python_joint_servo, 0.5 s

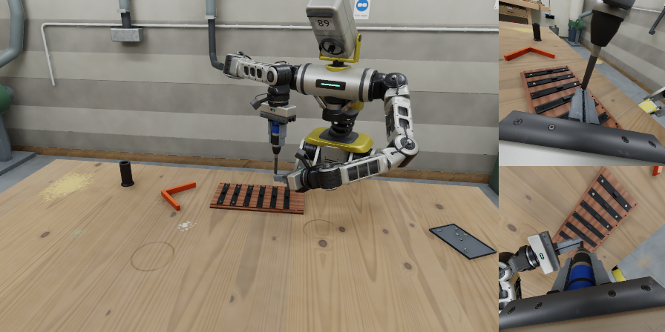R joints 105 17 -95 80 -76 91 78, 479 -40 218, 0 0 -100, -26 -97 0, 32. L joints 56 21 -64 63 -51 69 -88, 483 -28 90, -25 -92 -32, -97 26 0, 2. Torso joints 347. Base. Camera 1491 454 623, -79 -46 -40, -51 86 1
right.servo_j([1.832, 0.291, -1.664, 1.402, -1.323, 1.594, 1.360])
right.gripper.move(0.032)
left.servo_j([0.983, 0.374, -1.121, 1.091, -0.887, 1.211, -1.535])
left.gripper.move(0.002)
torso.move(0.347)
base.move(0.000, 0.000, 0.000)

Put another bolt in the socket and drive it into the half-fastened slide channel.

right.servo_j([1.818, 0.292, -1.671, 1.409, -1.334, 1.579, 1.364])
right.gripper.move(0.022)
left.servo_j([0.982, 0.374, -1.121, 1.092, -0.886, 1.210, -1.535])
left.gripper.move(0.001)
